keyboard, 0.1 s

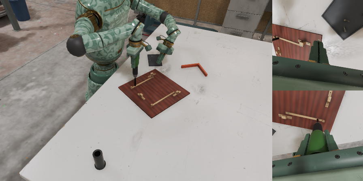R -3 614 889, -1 100 0, -44 0 -90, 36. L 154 728 1077, -39 89 -24, 78 46 44, 2. Base. Camera 792, 0 68 74, 100 0 0

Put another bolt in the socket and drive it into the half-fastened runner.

R> a1 f1 x36 L> d1 s9 i3 q9 j5 x2
